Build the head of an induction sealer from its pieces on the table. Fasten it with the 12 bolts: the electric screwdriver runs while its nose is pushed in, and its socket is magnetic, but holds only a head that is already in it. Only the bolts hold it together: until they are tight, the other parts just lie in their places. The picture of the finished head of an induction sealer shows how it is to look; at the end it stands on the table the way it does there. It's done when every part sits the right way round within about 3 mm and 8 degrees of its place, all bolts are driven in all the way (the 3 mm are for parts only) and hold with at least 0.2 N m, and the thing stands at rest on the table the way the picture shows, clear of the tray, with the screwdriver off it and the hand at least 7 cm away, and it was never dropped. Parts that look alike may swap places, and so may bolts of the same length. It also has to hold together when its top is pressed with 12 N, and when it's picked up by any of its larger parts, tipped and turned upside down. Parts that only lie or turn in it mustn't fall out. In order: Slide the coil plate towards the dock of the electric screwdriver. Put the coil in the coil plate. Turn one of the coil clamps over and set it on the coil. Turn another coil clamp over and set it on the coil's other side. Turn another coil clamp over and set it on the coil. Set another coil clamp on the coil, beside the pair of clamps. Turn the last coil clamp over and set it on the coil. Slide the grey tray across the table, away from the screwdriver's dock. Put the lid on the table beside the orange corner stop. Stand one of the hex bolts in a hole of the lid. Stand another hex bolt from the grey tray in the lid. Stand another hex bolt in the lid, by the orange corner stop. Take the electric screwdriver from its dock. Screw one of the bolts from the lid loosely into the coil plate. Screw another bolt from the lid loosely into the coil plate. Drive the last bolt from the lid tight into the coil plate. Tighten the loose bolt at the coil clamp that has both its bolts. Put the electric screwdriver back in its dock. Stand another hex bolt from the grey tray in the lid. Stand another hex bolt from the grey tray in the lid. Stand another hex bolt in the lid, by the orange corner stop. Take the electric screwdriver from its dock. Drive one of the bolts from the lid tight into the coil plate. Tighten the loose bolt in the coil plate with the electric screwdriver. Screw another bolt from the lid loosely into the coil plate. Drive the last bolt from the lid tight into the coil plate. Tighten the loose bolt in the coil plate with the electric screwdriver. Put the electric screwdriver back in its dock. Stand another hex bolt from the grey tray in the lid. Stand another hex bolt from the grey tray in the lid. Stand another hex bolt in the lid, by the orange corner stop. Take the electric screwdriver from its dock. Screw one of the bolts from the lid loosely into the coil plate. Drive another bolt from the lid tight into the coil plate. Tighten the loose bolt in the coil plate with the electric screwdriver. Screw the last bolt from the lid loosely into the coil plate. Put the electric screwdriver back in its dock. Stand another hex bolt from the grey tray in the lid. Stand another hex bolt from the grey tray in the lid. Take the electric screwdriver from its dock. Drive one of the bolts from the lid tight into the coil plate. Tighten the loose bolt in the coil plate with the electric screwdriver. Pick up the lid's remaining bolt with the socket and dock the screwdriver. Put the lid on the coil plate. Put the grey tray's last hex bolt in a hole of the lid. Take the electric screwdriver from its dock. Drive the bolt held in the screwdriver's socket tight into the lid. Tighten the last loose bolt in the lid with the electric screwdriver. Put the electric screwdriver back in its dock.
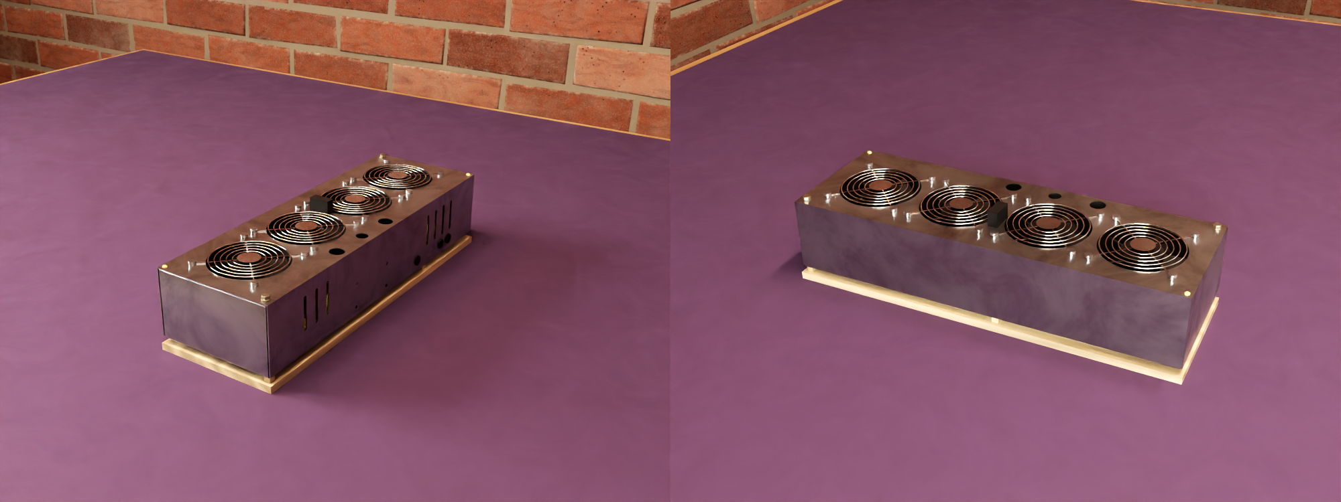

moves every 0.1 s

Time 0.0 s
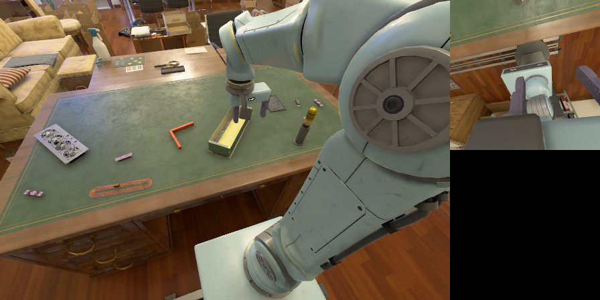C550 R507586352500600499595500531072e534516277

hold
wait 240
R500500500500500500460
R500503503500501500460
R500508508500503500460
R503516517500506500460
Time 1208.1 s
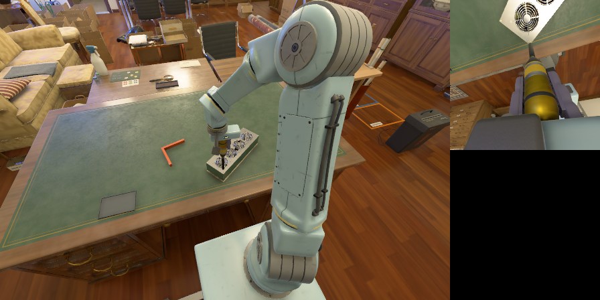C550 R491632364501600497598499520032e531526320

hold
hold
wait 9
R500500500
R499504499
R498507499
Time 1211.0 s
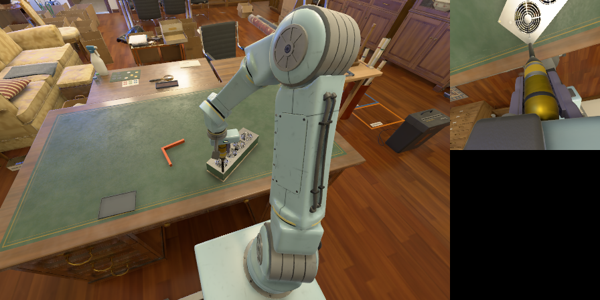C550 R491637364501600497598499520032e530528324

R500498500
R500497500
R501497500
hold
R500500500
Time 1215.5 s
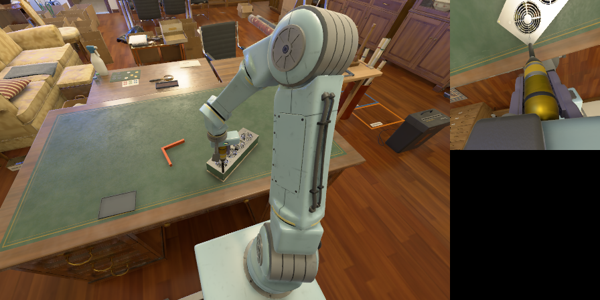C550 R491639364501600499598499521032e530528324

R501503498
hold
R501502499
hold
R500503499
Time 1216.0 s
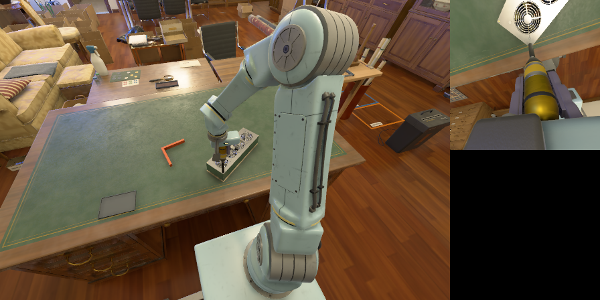C550 R491639364501600499598499521032e530528324

R499503499499501499500
Re502503505
hold
R501503499
hold
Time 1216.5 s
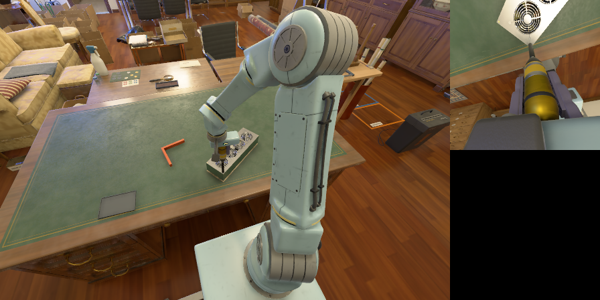C550 R491639364502600499598499520032e530529325

hold
hold
hold
hold
hold
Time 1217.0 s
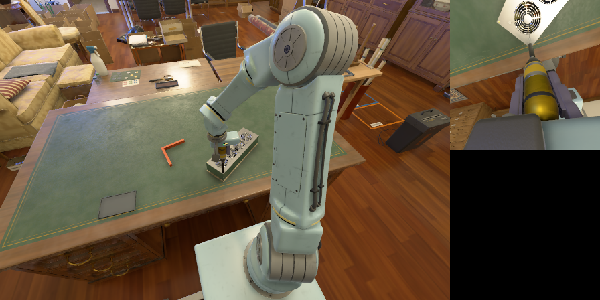C550 R491639364502600499598499520032e530529325

hold
R501503500
R500504501
R500504501
hold
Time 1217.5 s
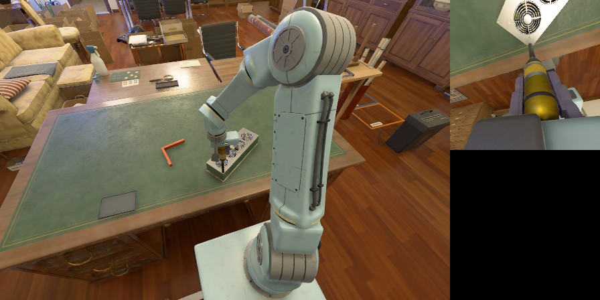C550 R491640364502600498598498520032e530529326

hold
R501503499
hold
hold
hold
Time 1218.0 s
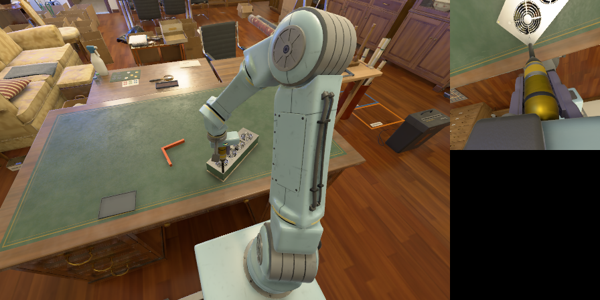C550 R491640364502600498598499520032e530529326

hold
R500503500
hold
hold
R501503500
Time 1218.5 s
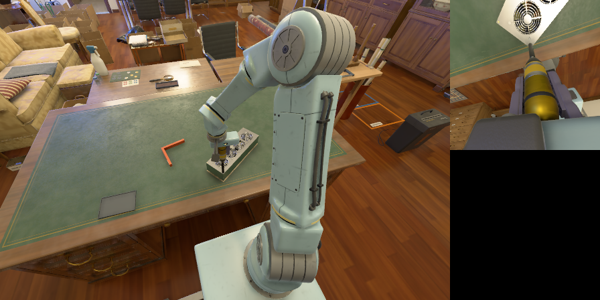C550 R491640364502600498598498520032e530529326

hold
hold
hold
hold
hold
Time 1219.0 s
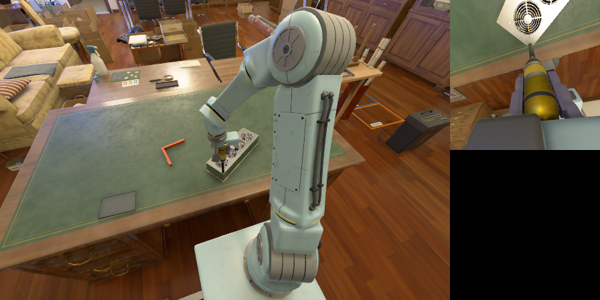C550 R491640364502600498598499521032e530529326

hold
hold
hold
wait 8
R501501500
R501499500
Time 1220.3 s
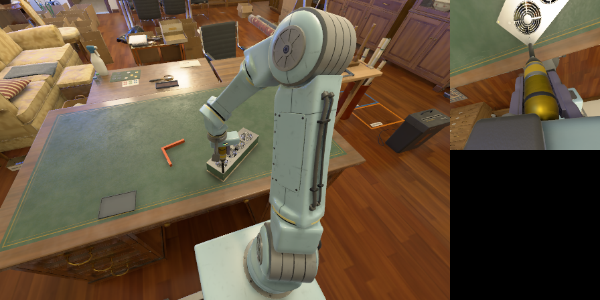C550 R491640364502600498598499520032e530529326

R501499500
hold
R501502500
R500505500
R500505500
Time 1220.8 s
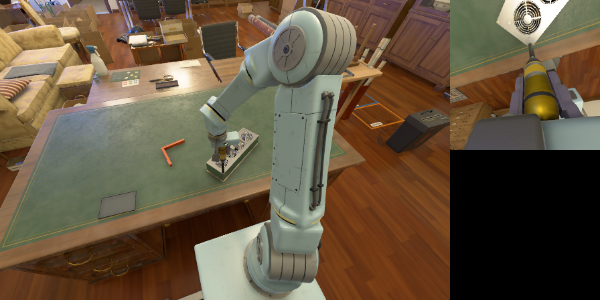C550 R491640364501600498598499520032e530529326

R500504500
hold
hold
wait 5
R501502500
R501500500
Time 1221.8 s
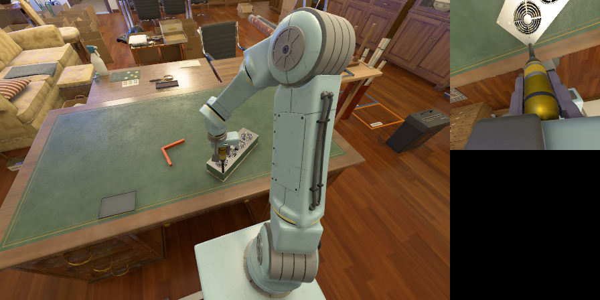C550 R491640364502600498598499520032e530529326

R501497499
R500497499
R500498500
R500497500
R501496500
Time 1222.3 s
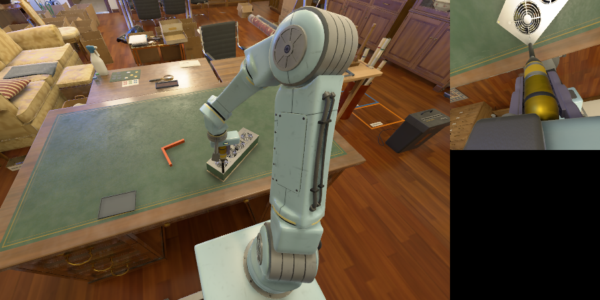C550 R491639364501600498598499520032e531529325

hold
hold
hold
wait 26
R500498500
R500495499
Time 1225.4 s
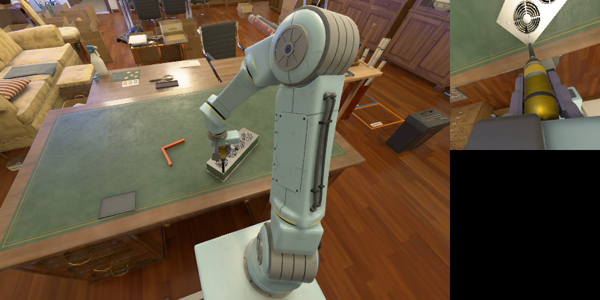C550 R491638364502600498598499520032e531529325

R500492499
R500490499
R501490500
R506492502
R514494506
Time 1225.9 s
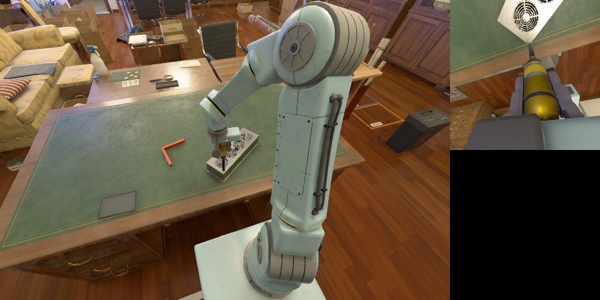C550 R492634363502600498598499520032e532527321

R527494510
R539494513
R546494516
R548494518
R549493517
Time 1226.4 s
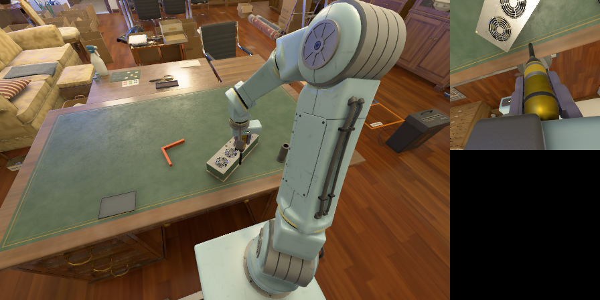C550 R513631371501600497598499520032e541526319

R548492515e522501496
R548491516
R549491518
R548492519
R548493519
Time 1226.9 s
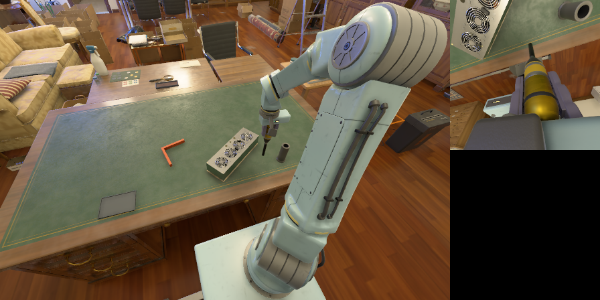C550 R536627380501600497598500520032e552527318

R549493517
R548493514
R546492514
R540492514500500500500
R529495511e516507504
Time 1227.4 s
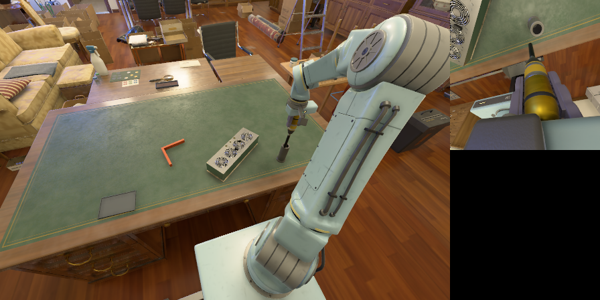C550 R564623390500600497598500520032e562531320

R518497506
R508498503
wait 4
R500499500
hold
hold
hold
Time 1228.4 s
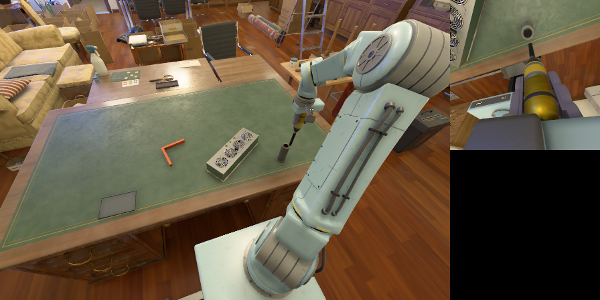C550 R568623391501600497598500520032e565532321

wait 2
R500500501
R499502504
R497507507
R496515511
R497523511
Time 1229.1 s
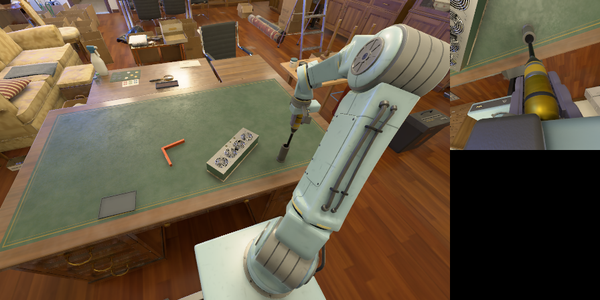C550 R567626394501600497598500520032e566535325

R498528508
R498531503
R499534501
R500535501
R500533501
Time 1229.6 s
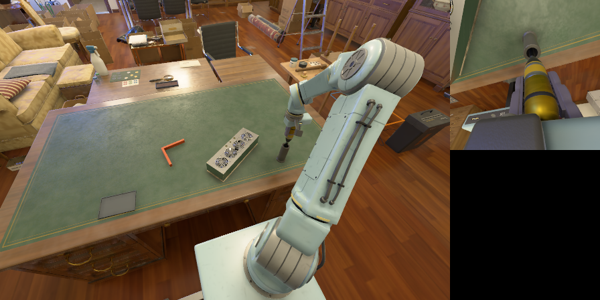C550 R567646397501600497598500520032e569542334

R501529500
R501520500
R501513499
R500507499
R500503499
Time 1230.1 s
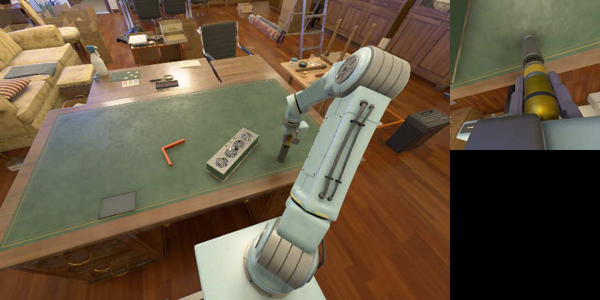C550 R567655397501600497598500520032e570547339

hold
hold
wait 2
R500500499500500499515
R500500499500500500509
R500500500e504502499
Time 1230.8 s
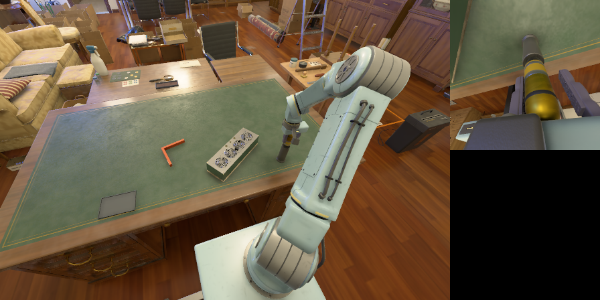C550 R567655397501600498598500520041e570547339

hold
hold
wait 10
R499499500
R499495500
R498489500
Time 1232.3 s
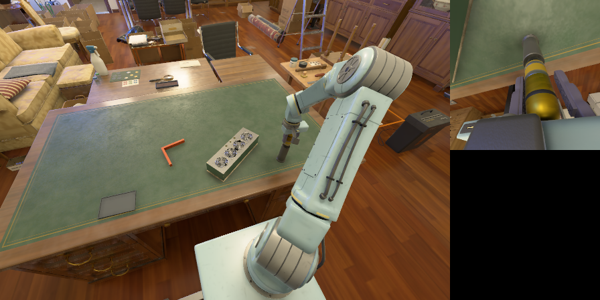C550 R567654397501600498598500520042e571547339

R499479500
R500471499500500500530
R501466499
R501468500
R500475501
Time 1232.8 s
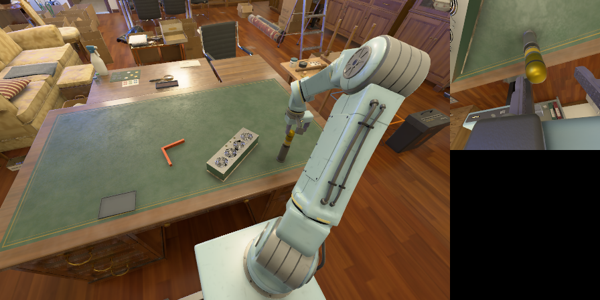C550 R567639397501600498598500520071e568540332

R499485501
R499493501
hold
hold
hold
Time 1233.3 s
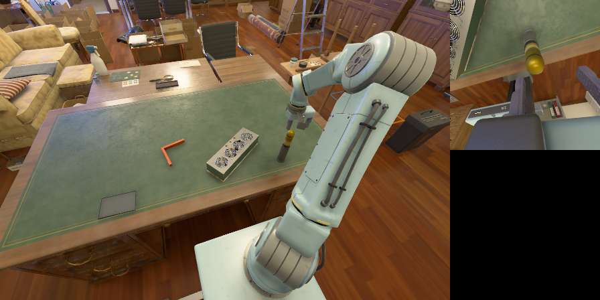C550 R567635397501600498598500520072e567538330

hold
hold
hold
hold
hold
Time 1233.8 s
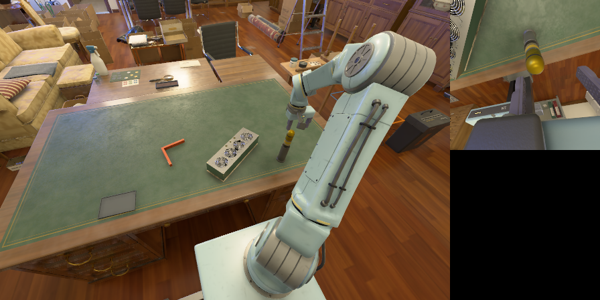C550 R567635397501600498598500520072e567538330

done
